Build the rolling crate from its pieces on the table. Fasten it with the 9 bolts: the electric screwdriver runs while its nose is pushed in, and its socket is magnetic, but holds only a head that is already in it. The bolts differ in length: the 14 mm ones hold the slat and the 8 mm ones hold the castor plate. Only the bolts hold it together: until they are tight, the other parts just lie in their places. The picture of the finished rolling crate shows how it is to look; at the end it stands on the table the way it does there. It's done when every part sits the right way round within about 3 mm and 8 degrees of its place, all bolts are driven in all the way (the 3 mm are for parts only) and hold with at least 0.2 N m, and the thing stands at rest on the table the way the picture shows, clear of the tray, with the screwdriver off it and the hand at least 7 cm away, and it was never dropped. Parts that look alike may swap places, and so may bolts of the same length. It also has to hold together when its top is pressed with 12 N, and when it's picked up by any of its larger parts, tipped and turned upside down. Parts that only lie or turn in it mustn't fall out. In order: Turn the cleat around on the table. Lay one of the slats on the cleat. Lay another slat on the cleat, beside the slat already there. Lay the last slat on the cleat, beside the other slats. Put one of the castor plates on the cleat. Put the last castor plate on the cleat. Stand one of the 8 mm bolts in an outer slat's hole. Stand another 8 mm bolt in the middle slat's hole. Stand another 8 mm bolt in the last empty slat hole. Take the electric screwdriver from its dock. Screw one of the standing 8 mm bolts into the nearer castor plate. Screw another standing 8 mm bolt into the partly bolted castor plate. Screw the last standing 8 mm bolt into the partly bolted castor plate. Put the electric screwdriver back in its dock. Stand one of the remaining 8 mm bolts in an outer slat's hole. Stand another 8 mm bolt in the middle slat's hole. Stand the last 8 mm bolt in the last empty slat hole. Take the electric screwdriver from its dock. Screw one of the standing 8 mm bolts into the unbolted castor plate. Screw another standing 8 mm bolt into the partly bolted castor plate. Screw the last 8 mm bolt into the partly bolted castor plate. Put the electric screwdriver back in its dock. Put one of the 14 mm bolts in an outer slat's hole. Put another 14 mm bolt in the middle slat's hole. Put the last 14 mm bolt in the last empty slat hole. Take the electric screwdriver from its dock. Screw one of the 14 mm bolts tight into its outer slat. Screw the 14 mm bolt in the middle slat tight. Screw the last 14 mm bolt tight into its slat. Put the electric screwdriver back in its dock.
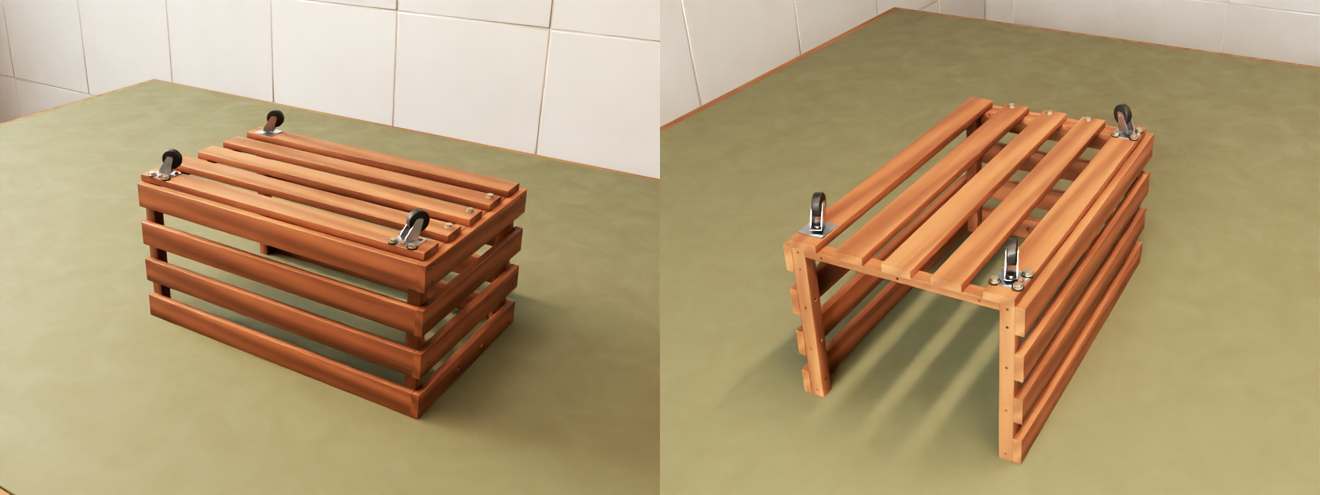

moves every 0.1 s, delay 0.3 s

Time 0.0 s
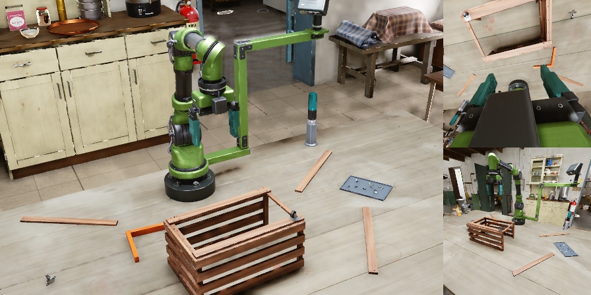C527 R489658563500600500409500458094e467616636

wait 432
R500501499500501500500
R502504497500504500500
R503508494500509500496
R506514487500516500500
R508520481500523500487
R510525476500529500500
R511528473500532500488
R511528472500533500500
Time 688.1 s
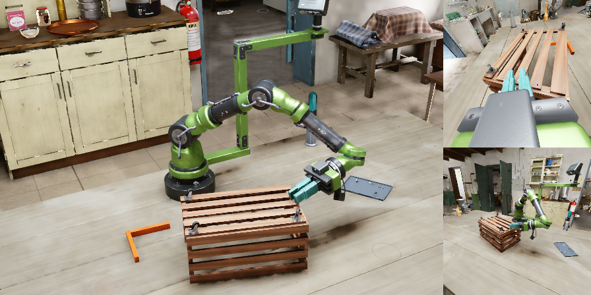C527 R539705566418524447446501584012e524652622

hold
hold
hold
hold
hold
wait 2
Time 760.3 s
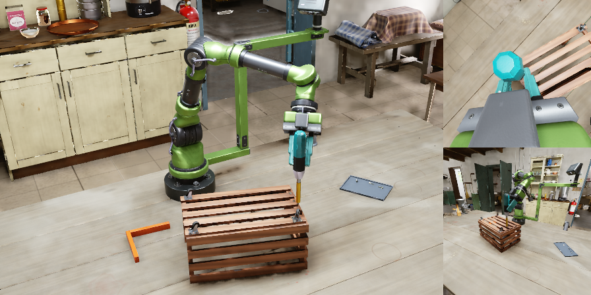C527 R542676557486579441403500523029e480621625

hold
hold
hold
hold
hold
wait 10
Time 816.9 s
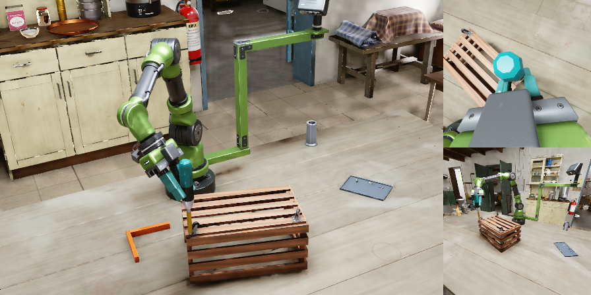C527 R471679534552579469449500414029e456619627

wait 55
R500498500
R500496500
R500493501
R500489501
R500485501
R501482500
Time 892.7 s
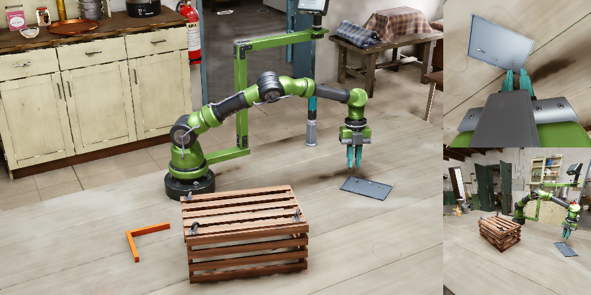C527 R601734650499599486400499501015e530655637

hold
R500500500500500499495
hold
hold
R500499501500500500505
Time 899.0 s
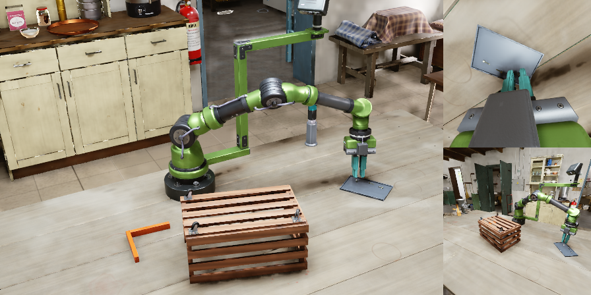C527 R603741646500599486400500499013e532658636

R500506500
hold
R499502499
R499502499500500501487
hold
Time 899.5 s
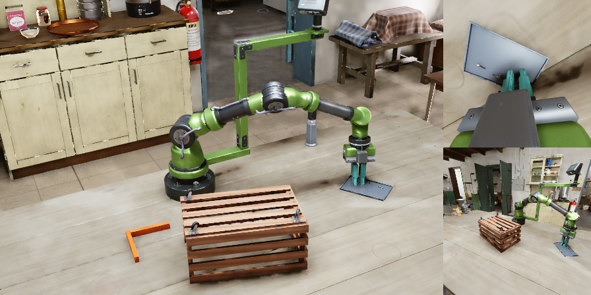C527 R603745646500599486400500498013e533660635

R500502500499500500500
hold
R499502500
hold
hold
hold
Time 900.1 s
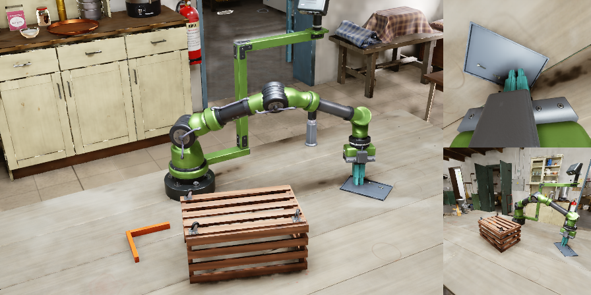C527 R603745646500599486400500498006e533660636

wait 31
R500500500
R500497500
R500494499e499500497
R500490498
R498488497500501500500
R494486493500504500500
R490486485500507500500
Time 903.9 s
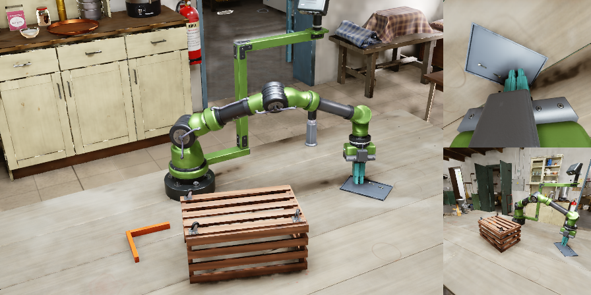C527 R603743646500599486400500498006e532660635

R484483476500511500500
R479481469500514501500
R475480464499516501500
R474480461497517502500
R473479459492518503500
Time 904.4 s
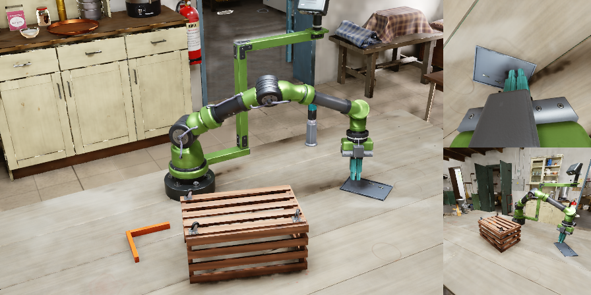C527 R596734636498599486401500514006e526651629

R472479458487518505500
R470479458483518508500e494491505
R469479458480518511500
R470479457479517513500
R470479456480517515500
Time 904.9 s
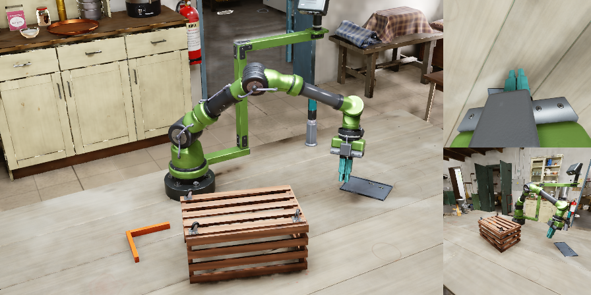C527 R581723613485594471411499545006e518641627

R470479457481518516500
R470478459482518517500
R471477461483516518500
R471475463484515519500
R471475462485512520500
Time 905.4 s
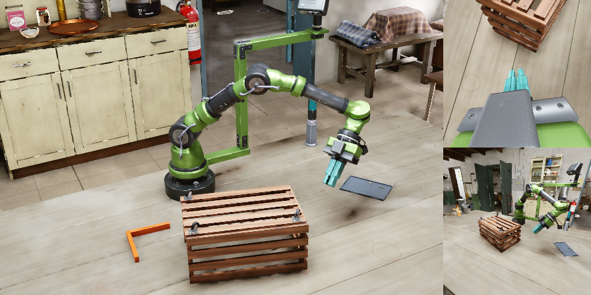C527 R565711590448571452431500573006e522645631

R472476461486508520500
R471478460487504520500
R470480460487501520500
R474487465489500518500
R481496472491500514500
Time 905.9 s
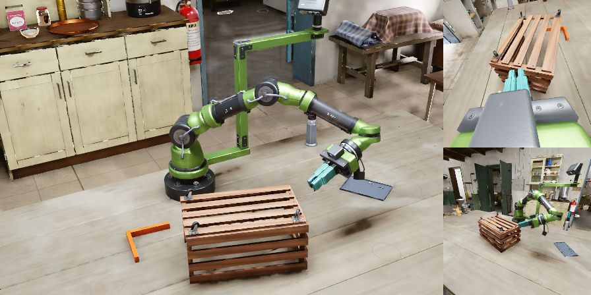C527 R549699569420533450447500585006e529656631

R488504481494500510500
R494509489497500506500
R498510495
R500508498499499500500
R500504500
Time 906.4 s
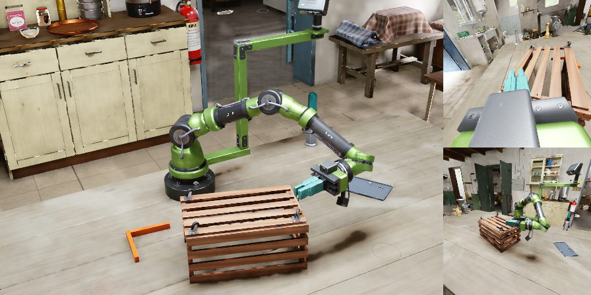C527 R540697555415506447447500585006e531662627

hold
hold
hold
hold
hold
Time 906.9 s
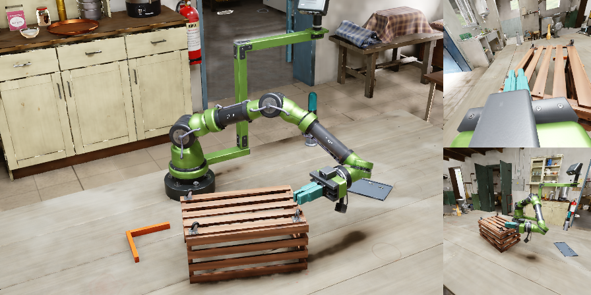C527 R540699555416505446446501584006e532663627

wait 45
R500501500e499500496
R501503501
R501504501
R500506502
R500507502
R500506502
R500504501
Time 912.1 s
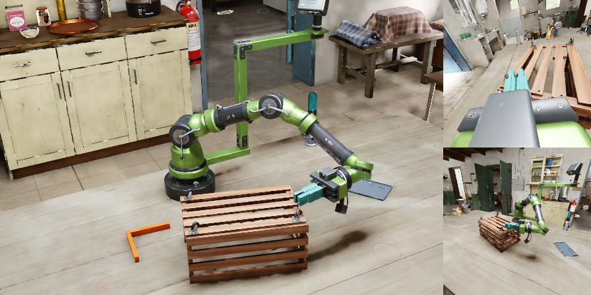C527 R540701555416505446446501584006e531663626

R500503500
hold
hold
hold
hold
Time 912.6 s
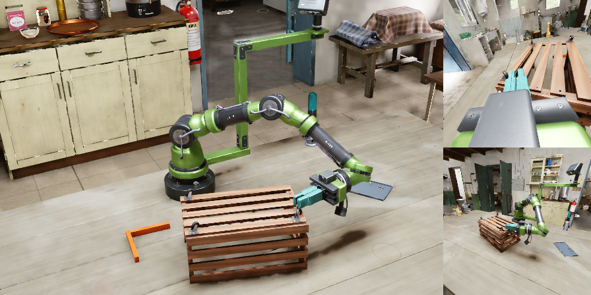C527 R540703556416505446446501584006e532664626

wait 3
R500501500
R501503500
R501504500
R500504500
hold
hold
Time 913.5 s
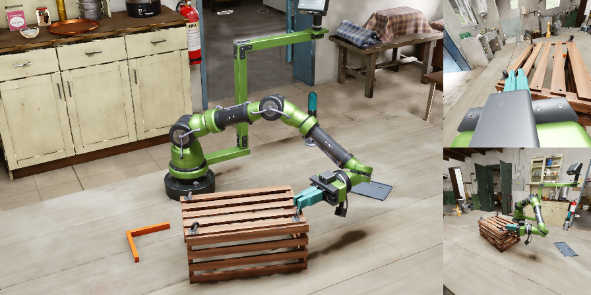C527 R541704556416505446446501584006e532665626

hold
hold
hold
hold
R500500500500500500514
R500500500500500500506
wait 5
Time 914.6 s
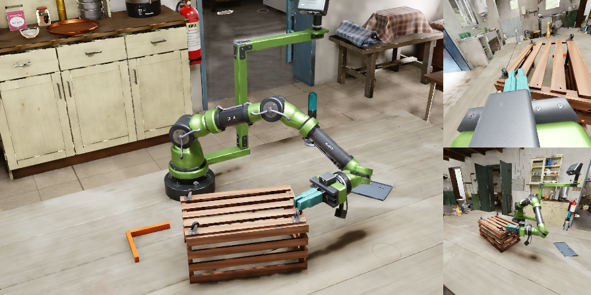C527 R540705556416505447447501584010e532665626

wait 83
R500499500
R500497500
R500494500
R499490500
R499487500
R501485501501499499500
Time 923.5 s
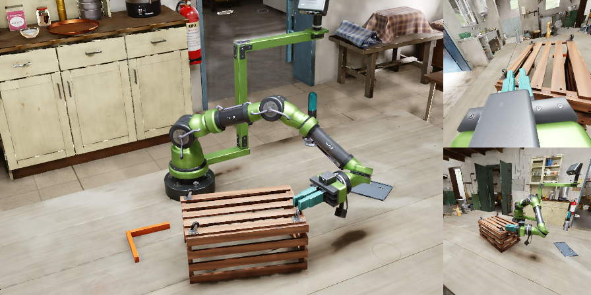C527 R540703556416505447447501584012e532665626

R505487505502497498500
R511493510503493496500
R519499516505488494500
R528506523507484492500
R535512528509481490500
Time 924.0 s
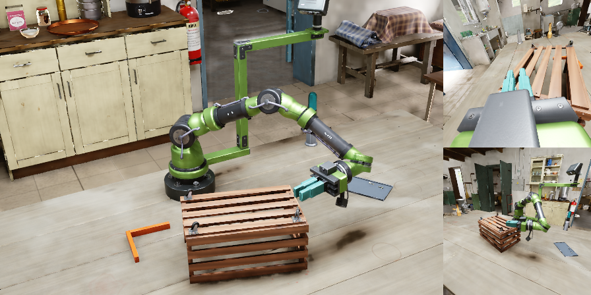C527 R543697558419510442442500581012e530658629

R538515528511479490500
R539516529512478490500e488482504
R539517530513478491500
R538519531514478493500
R537520532514478494500
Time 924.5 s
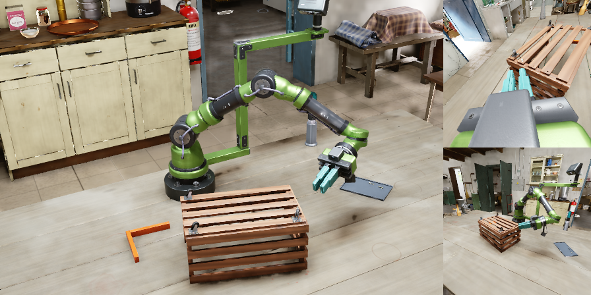C527 R561703572448533422417500556012e524647635

R537519533515478495500
R537519534515478496500
R538519535515478497500
R539520536516478498500
R539520537516478500500
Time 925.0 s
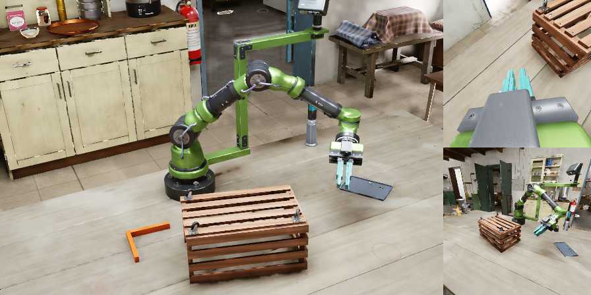C527 R581713590486559420401499517012e521642635

R538519538516478501500e507511491
R537520538515478503500
R536520536515478504500
R536520537515478505500
R535518537514478506500
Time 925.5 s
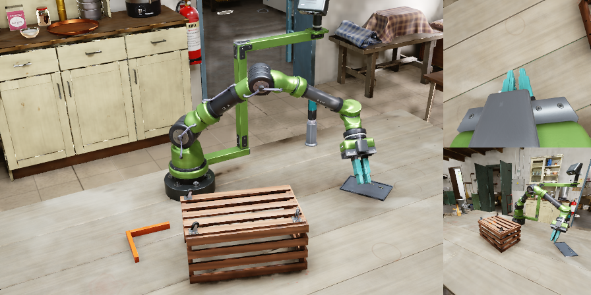C527 R602724611514580441403499476012e524647632

R532516536513479507500
R527514531511481507500
R521511523509484505500
R514507515506489504500
R508504508503494502500
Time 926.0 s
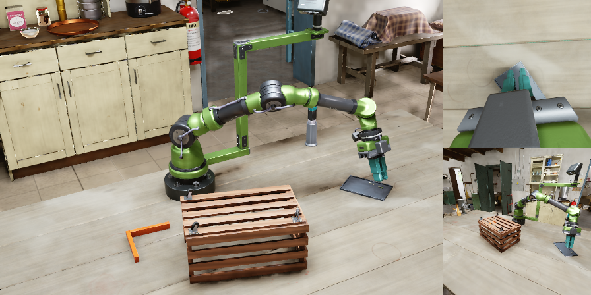C527 R619733631520593470420499441012e533662634

R504502504
hold
hold
hold
hold
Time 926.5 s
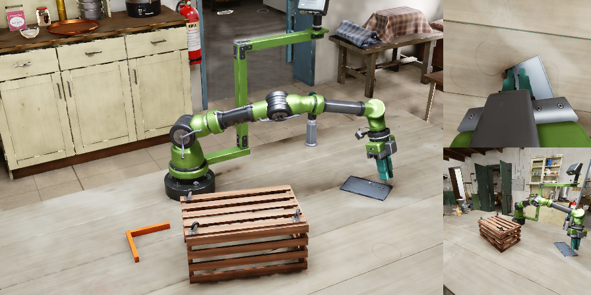C527 R623735635520596478427500432012e536668636

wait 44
R500501500501500501500
R500505500
R499510501501499501500
R499515501502499502500
R500519500503499503500
R500518501
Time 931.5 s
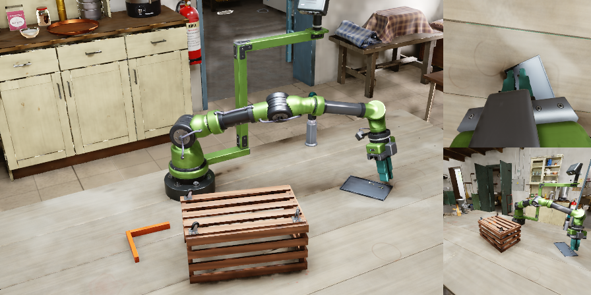C527 R623737635519596479427500432012e536669636

R501514501
R501509501
R500505500
hold
hold
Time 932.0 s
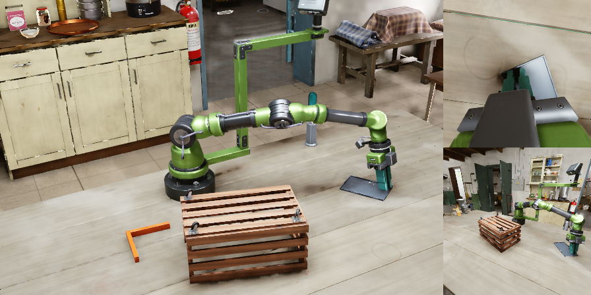C527 R623745636516597482427499431012e538675636

R500503500500500500497
hold
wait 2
R499503499500500501491
hold
hold
